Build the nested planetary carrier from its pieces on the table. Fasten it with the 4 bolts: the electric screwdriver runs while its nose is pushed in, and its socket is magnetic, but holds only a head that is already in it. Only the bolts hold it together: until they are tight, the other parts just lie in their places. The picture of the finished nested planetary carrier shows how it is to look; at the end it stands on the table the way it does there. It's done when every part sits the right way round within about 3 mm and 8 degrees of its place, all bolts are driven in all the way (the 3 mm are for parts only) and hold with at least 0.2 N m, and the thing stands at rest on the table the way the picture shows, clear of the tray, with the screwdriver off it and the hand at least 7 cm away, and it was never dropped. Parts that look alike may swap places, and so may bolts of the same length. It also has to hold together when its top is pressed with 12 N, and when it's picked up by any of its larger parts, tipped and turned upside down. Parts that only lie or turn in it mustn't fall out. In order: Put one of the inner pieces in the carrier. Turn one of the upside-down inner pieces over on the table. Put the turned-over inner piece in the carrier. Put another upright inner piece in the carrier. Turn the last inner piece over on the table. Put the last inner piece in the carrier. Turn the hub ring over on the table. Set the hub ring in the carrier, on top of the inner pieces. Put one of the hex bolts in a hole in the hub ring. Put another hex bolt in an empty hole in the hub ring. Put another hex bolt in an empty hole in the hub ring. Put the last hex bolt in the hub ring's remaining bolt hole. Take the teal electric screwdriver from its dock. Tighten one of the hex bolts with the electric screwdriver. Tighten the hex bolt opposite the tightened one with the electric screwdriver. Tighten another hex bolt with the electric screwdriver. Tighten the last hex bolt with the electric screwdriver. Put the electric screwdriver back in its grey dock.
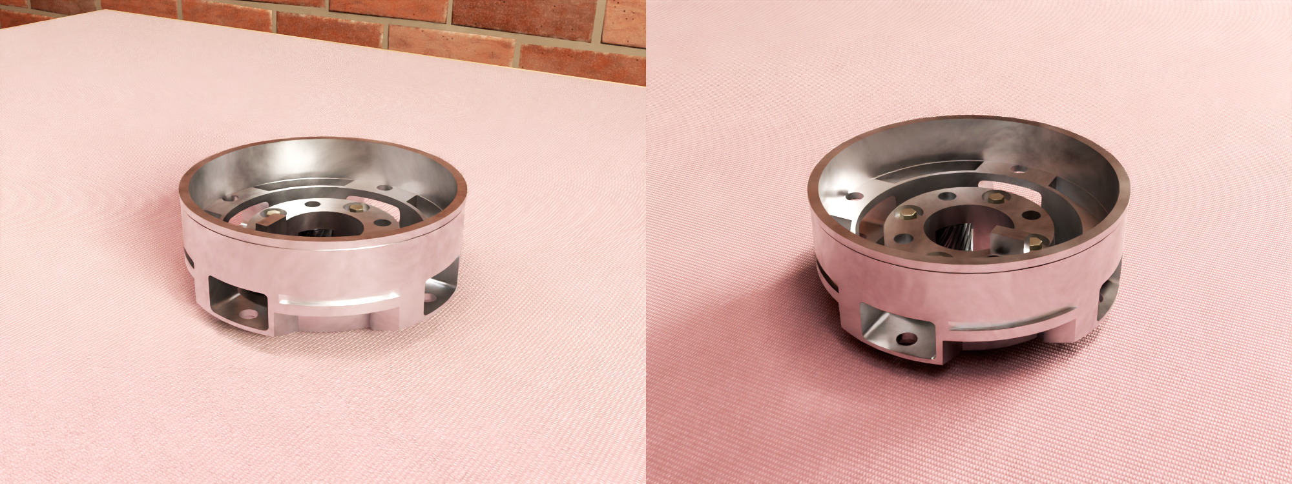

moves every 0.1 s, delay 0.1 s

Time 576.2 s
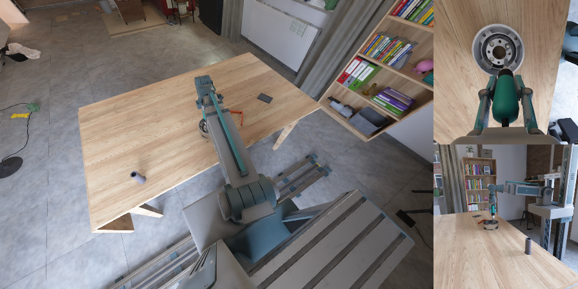C559 R485662401497600502542503410034e493609374

hold
hold
hold
hold
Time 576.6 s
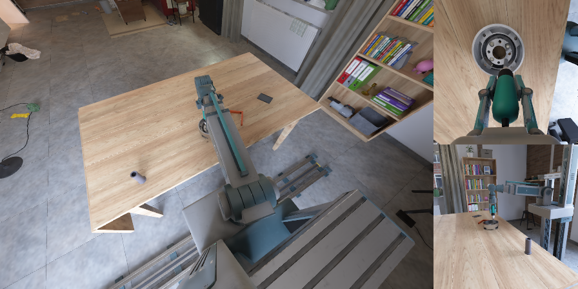C559 R485662401497600502542503410034e493609374

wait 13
R500500501
R500497501
R500491501
R501485500
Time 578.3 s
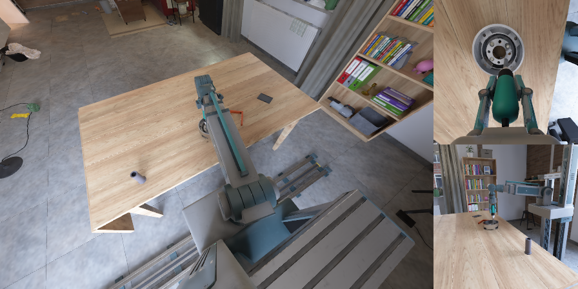C559 R485661401497600502542503410034e493608374

R503481503500500501500
R506481506
R512487514501500502500
R518491523501500503500
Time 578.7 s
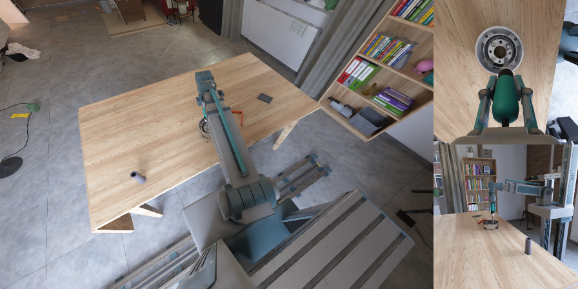C559 R487656403496600502543503410034e494604376

R523494529501500504500
R526496532501500505500
R524499529501500504500
R520502523501500503500
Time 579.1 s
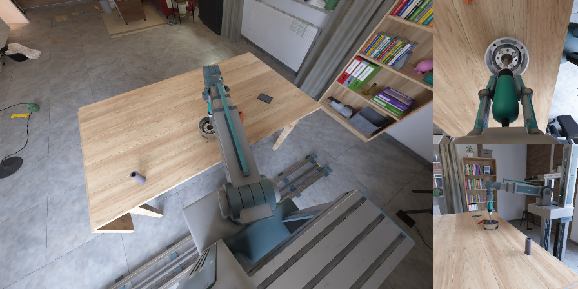C559 R494655412491600503542506410034e503603384

R513505515
R507508508
R503507503
hold
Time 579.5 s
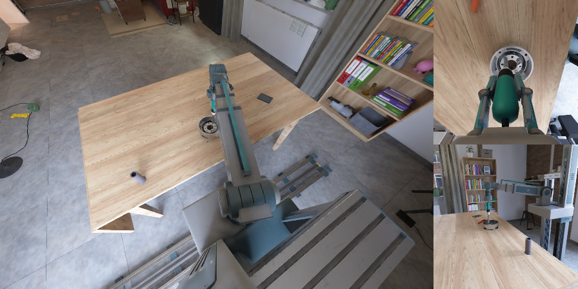C559 R498657416490599503542507410034e506605387

hold
hold
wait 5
R500499500500500501500
hold
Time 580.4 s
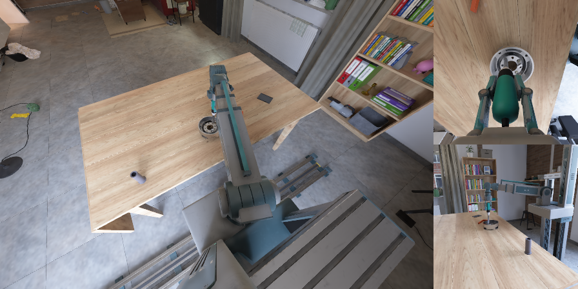C559 R498657416490599503542507410034e506605387

hold
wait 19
R500501500
R499503500
R499505500
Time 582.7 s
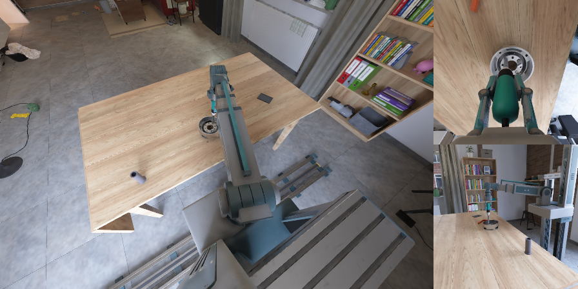C559 R498658416489599503542508410034e506606387

R500505500
R500504500
R500505500
R499505500
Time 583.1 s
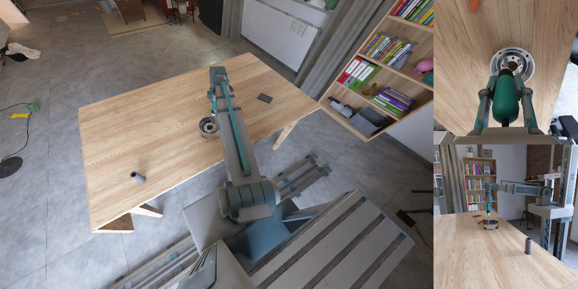C559 R498659416489599504542508410034e506607387

R499505500
R499505500
hold
hold
